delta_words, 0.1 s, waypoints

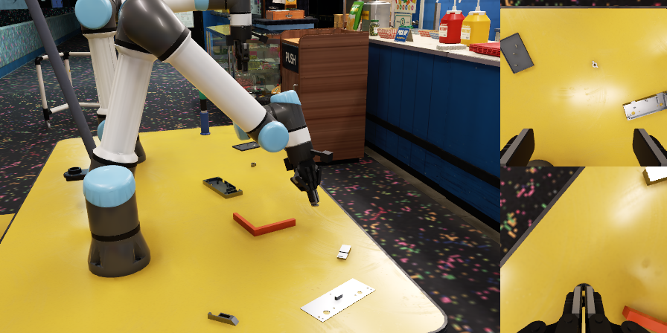R 160 538 1308, 26 94 -23, -64 -1 -77, 2. L -35 249 1829, 0 100 0, 21 0 -98, 85. Camera 618, -1 32 95, 100 3 0

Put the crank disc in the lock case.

R left 30 up 10 away 24 tipnear 1 ccw 9 tipleft 1 close 2 L right 0
